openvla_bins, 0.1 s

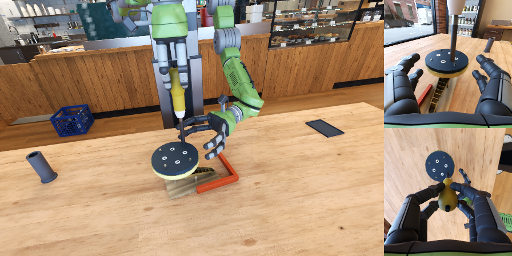R -35 -105 415, 7 84 53, -2 -53 85, 8, tips 19 -12 145, 18 12 144, -18 11 144, -18 -12 144. L 5 35 515, -77 46 -43, -61 -38 69, 110, tips 19 63 147, 18 -63 147, -18 -62 147, -18 62 147. Base. Camera 437, -7 -84 -53

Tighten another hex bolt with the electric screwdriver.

128 128 128 128 128 128 0 128 128 128 128 128 128 128 128 128 128 128 128 128 128 128 128 128 128 221 128 128 128 128 128 128 128 128 128 128 128 128 128 128 128
